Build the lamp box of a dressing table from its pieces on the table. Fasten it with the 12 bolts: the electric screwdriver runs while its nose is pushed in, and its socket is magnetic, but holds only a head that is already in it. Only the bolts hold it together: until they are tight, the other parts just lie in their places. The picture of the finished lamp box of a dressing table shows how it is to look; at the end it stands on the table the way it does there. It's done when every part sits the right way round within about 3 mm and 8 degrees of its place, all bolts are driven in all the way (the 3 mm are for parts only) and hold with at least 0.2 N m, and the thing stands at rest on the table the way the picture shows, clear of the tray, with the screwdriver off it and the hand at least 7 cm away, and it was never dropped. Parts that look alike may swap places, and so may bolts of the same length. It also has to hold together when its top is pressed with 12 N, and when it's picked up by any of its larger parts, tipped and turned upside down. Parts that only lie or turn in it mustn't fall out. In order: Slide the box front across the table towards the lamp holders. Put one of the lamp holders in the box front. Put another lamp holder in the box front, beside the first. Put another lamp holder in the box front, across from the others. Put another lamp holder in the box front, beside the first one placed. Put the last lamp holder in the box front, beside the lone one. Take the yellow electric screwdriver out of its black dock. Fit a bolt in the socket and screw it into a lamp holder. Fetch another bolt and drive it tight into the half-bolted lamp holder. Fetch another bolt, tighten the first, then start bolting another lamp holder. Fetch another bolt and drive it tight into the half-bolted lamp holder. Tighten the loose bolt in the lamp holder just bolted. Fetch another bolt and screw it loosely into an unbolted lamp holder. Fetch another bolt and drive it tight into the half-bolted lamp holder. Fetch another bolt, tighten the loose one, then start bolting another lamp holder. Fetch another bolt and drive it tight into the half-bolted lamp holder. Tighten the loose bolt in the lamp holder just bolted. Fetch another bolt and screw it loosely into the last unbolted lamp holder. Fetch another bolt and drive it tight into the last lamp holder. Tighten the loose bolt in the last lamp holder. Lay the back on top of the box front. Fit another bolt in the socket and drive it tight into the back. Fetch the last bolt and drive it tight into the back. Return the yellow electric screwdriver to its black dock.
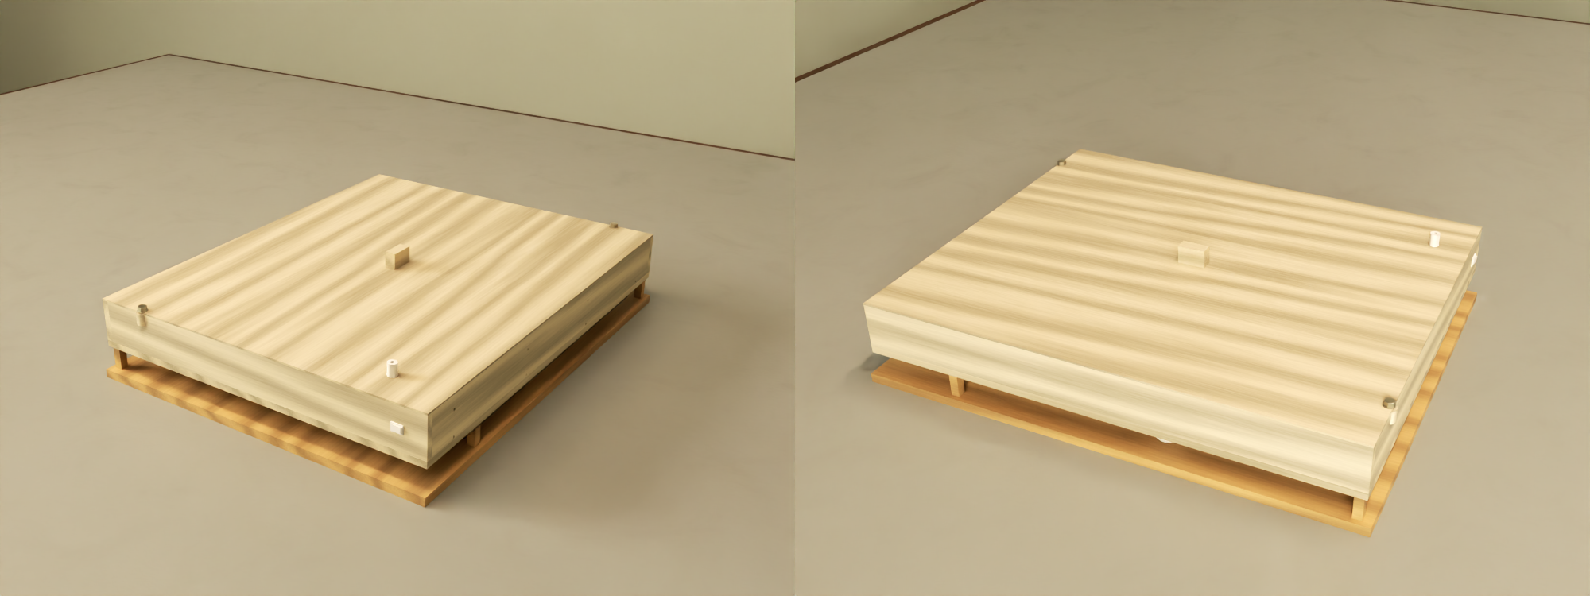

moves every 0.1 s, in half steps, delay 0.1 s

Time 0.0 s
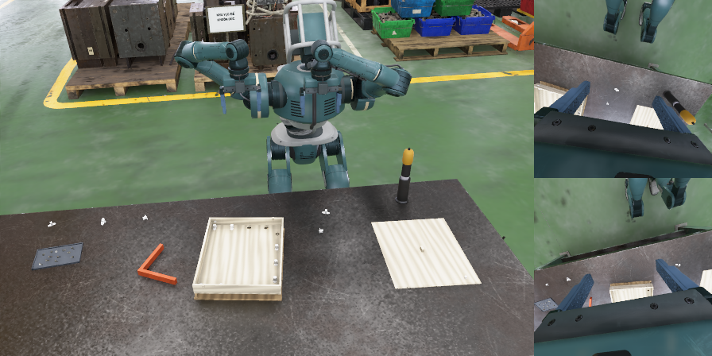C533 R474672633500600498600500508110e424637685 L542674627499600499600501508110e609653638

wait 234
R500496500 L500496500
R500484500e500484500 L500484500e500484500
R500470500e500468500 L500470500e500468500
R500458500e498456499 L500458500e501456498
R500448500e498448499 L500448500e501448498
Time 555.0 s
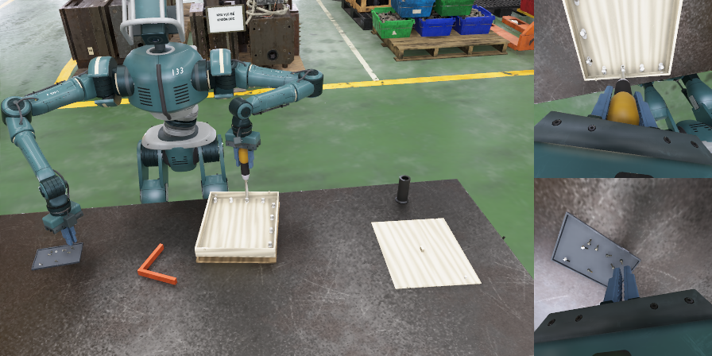C533 R332745548502600499553500585006e295651600 L477710603501600501406500534036e536655648

L498496499
L499498497
hold
L500500500
L502500501
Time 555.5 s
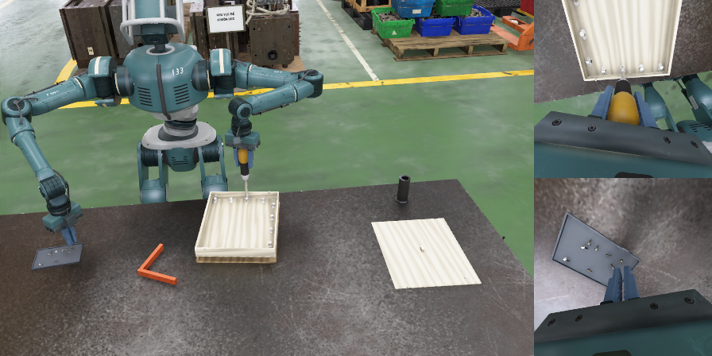C533 R332745548502600499553500585006e295651600 L476710602501600501406500534036e536655647

hold
hold
hold
L498498499
L496498500
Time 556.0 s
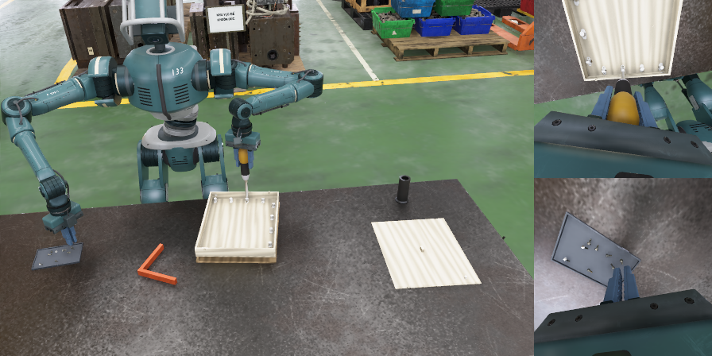C533 R332745548502600499553500585006e295651600 L476711602501600501406500534036e536655648

hold
L498498499
hold
L500500500
hold
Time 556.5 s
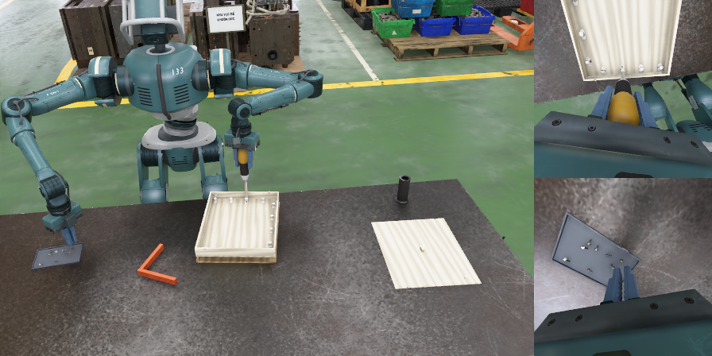C533 R332745548502600499553500585006e295651600 L476711602501600501406500534036e536655647

L502500501
hold
L502502501
L500504500
L500506500
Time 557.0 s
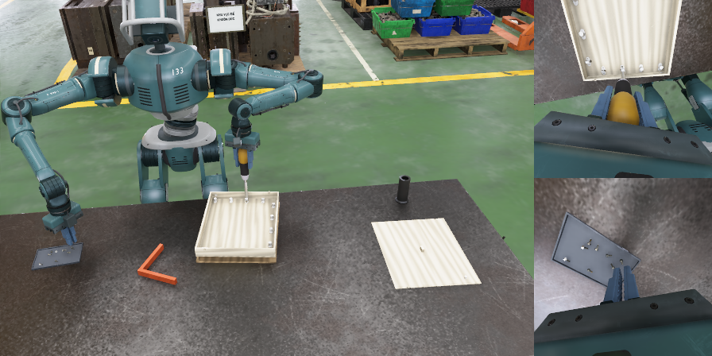C533 R332745548502600499553500585006e295650600 L476711602500600501406500534036e536655648

hold
L500498500
hold
hold
hold
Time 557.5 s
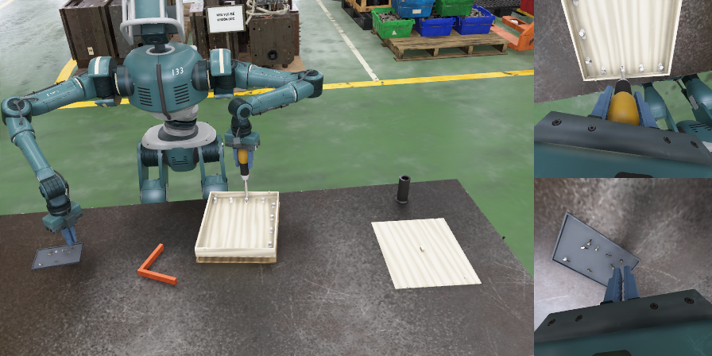C533 R332745548502600499553500585006e295651600 L476711602501600501406500534036e536655647

hold
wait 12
L500496500
L500494500
L502494501
L504496502
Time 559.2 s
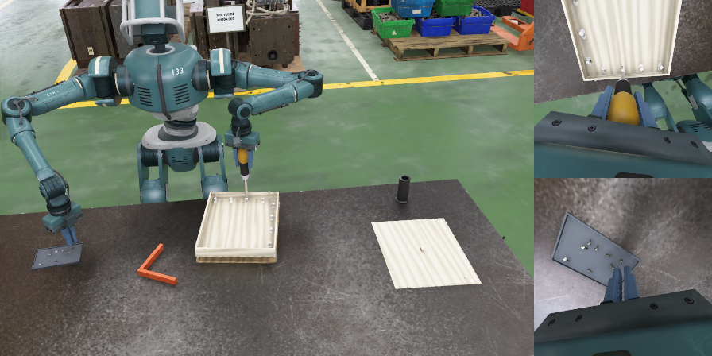C533 R332745548502600499553500585006e295651600 L476710602501600501406500534036e536655647

L502500501
hold
L500500500
L503498499
L504498500
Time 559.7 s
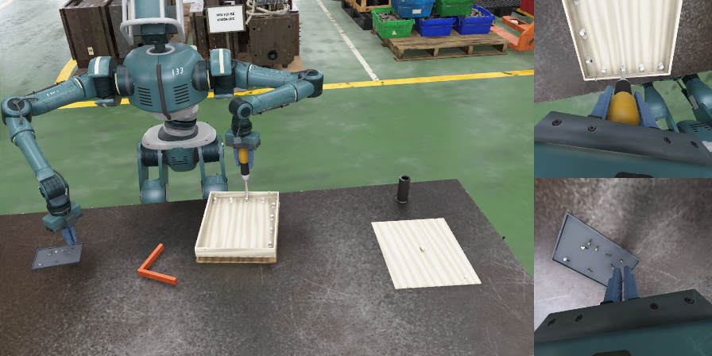C533 R332745548502600499553500585006e295650600 L476711603501600501406500534036e536655648

L504498500
hold
L497498501
L495500502
L493500501
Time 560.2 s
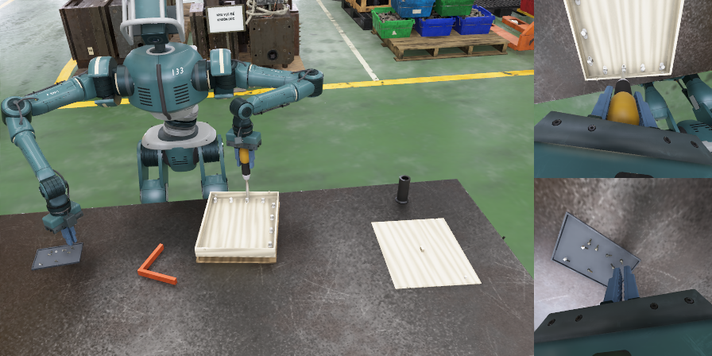C533 R332745548502600499553500585006e295651600 L477710603501600501406500534036e536655649

hold
L498500499
hold
L503500499
L504500500
L506500501
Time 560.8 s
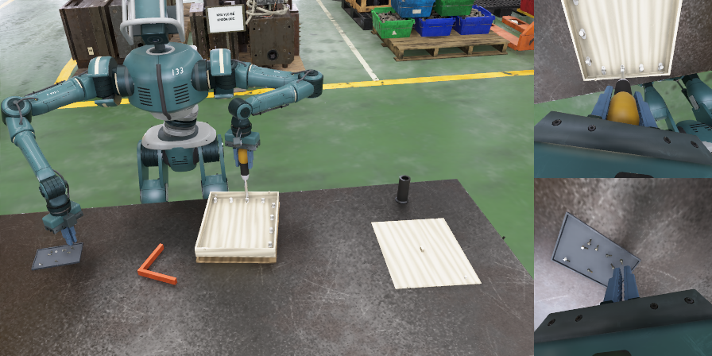C533 R332745548502600499553500585006e295650600 L476711603501600501406500534036e536655648

L504498502
L499496502
L496498500
L494500499
L496500498
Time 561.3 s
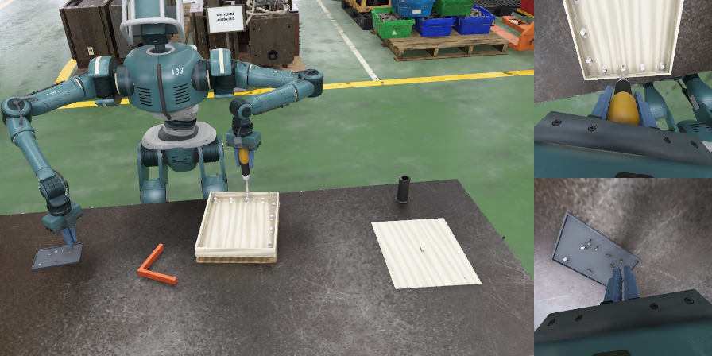C533 R332745548502600499553500585006e295651600 L477711603501600501406500534036e536655648

L499500497
hold
L503500499
hold
L503502499
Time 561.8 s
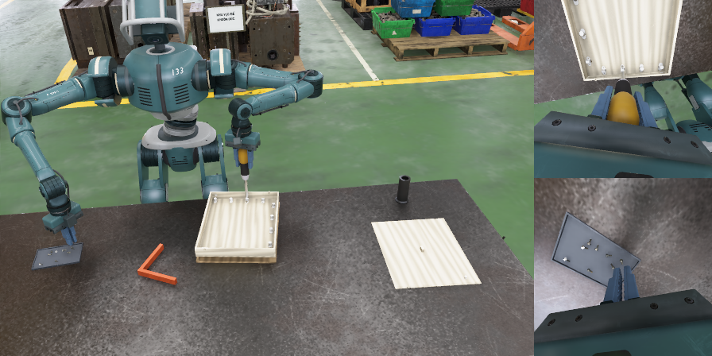C533 R332745548502600499553500585006e295651600 L476711602501600501406500534036e536655648

L502500501
L499500502
hold
L496500500
hold
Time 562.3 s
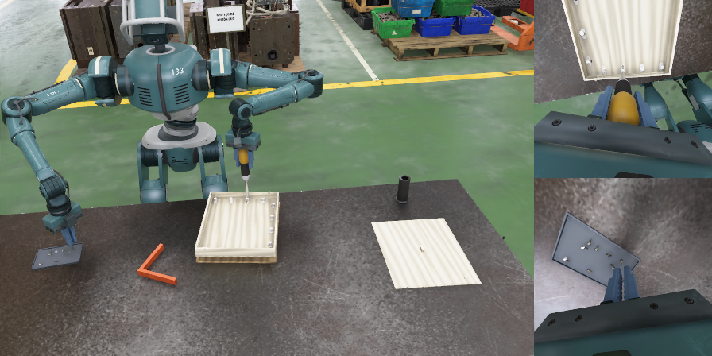C533 R333745548502600499553500585006e295651600 L476711603501600501406500534036e536655648

L500498500
L503498499
L501500498
L500502500
L500504500
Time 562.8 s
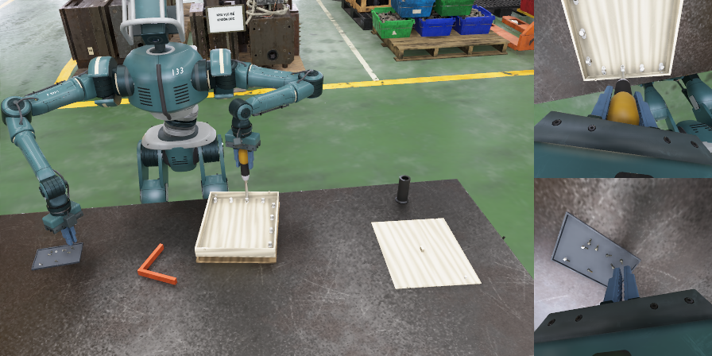C533 R332745548502600499553500585006e295650600 L476711603501600501406500534036e536656648

hold
hold
hold
hold
hold
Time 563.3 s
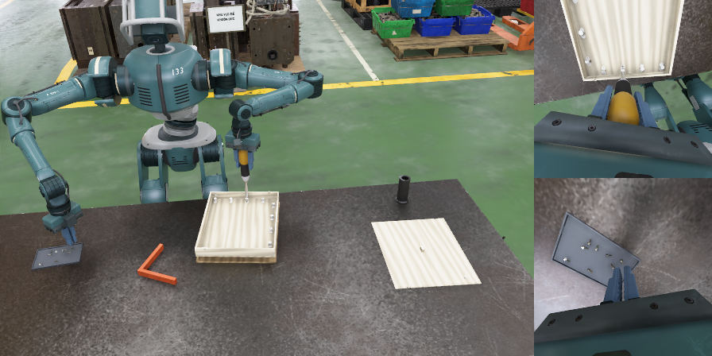C533 R332745548502600499553500585006e295650600 L476712603501600501406500534036e536656648

hold
hold
hold
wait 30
R500502500 L500500500
R501512498500502500500 L500502500
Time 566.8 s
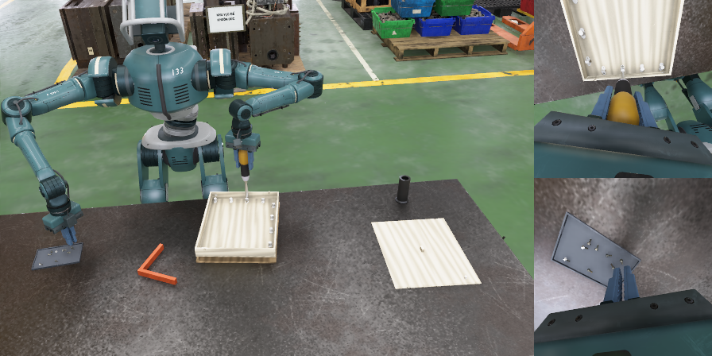C533 R332745548502600499553500585006e295651600 L476712603501600501406500534036e536656648

R503524499500504500500 L500504500
R503532499500506500500 L500508500
R499534497500506500500 L501512498
R499524497 L499512497
R500512500 L499512497
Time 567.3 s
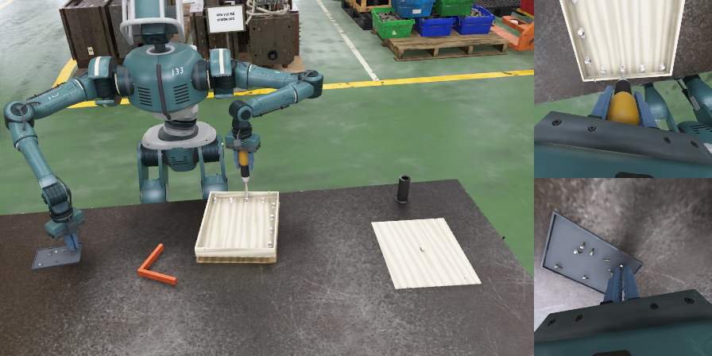C533 R333751548502600499557500582006e297654598 L476713603501600501406500534036e536656648

R502510501 L501512498
hold
R502510501500500500494
hold
hold
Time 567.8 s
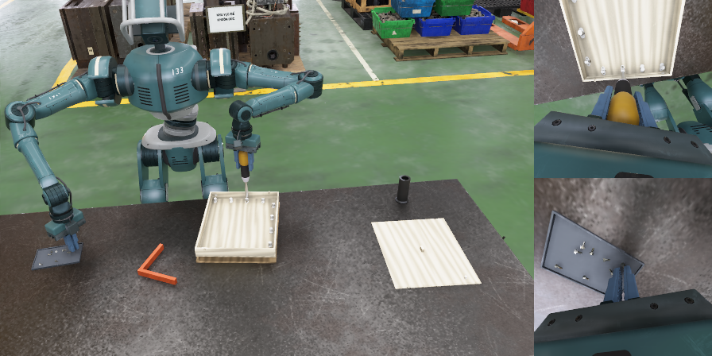C533 R333751548501600498557501582002e298654598 L476713603500600501406500534036e536656648

hold
hold
hold
hold
hold
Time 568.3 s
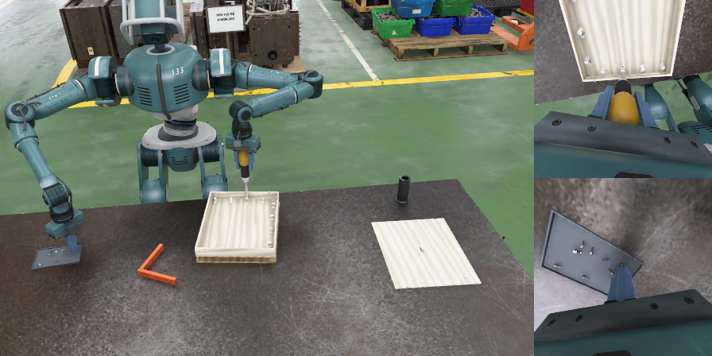C533 R333751547502600498557501582000e298654598 L476713603500600501406500534036e536656648

hold
hold
hold
hold
hold
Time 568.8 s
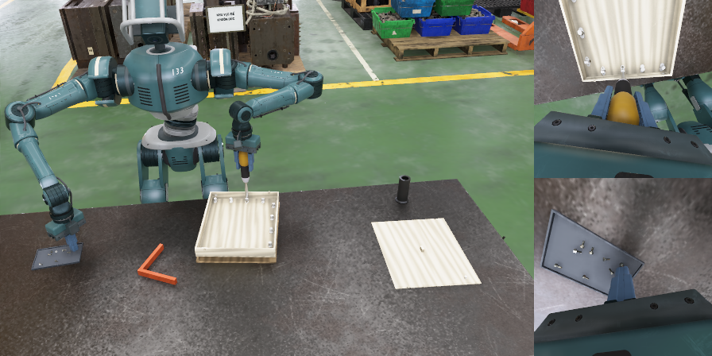C533 R333751547501600498557501582000e298654598 L476713603500600501406500534036e536656648

hold
hold
hold
hold
hold
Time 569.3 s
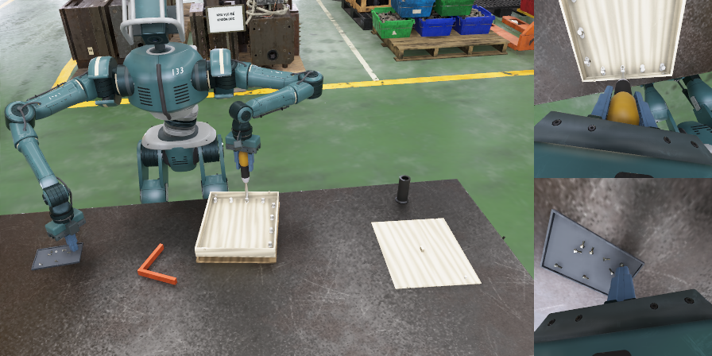C533 R333751547501600498557501582000e298654598 L476714603500600501406500534036e536656648

hold
hold
hold
hold
hold
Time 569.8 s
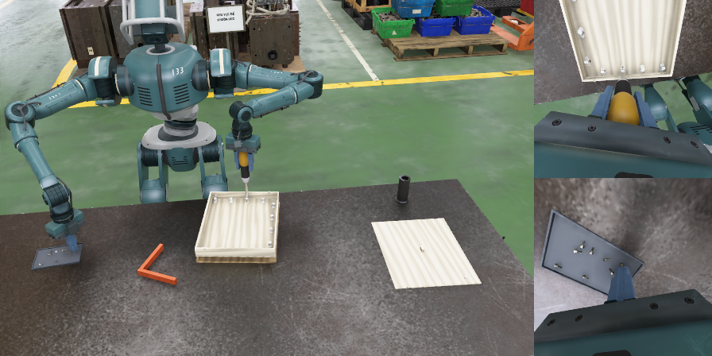C533 R333751547501600498557501582000e298654598 L476714603500600501406500534036e536656648

hold
hold
hold
hold
hold
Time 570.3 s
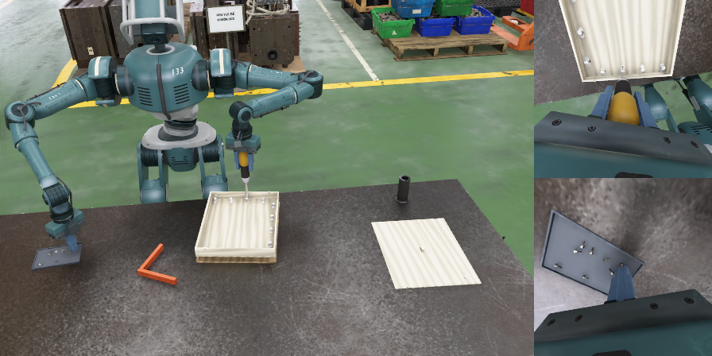C533 R333751547501600498557501582000e298654598 L476714603500600501406500534036e536656648

hold
hold
hold
hold
hold
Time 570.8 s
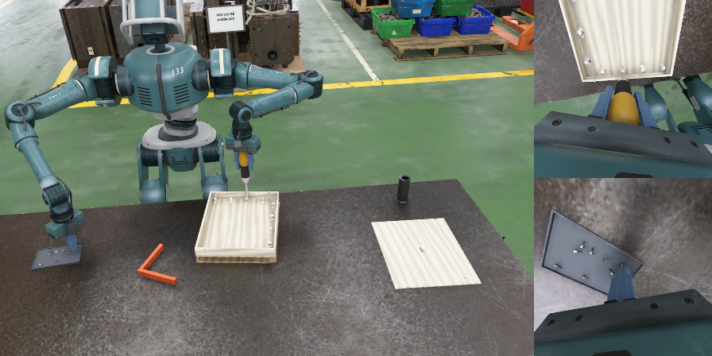C533 R333751547502600498557501582000e298654598 L476714603500600501406500534036e536656648

hold
hold
R498510504503500499514
R498510504503500499507
hold
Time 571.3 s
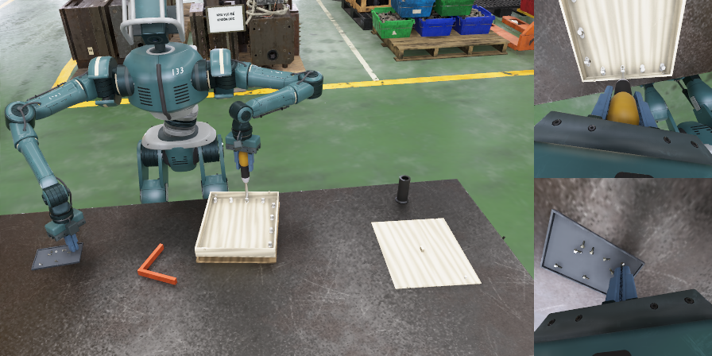C533 R333751547502600499557500582007e298654598 L476714603500600501406500534036e536656648

R498510504
hold
hold
hold
hold
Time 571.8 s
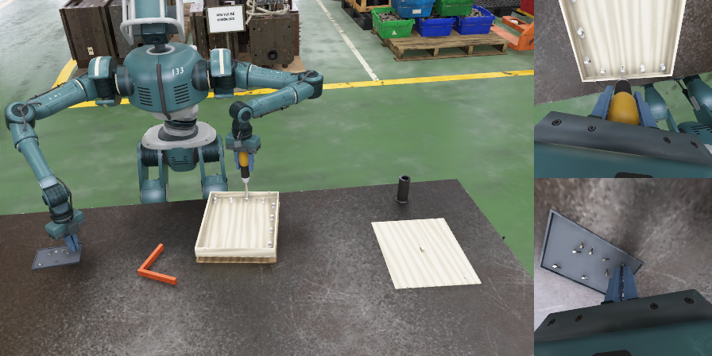C533 R333752548502600499557500582004e298655598 L476714603500600501406500534036e536656648

hold
hold
R496510503500500500495
hold
hold
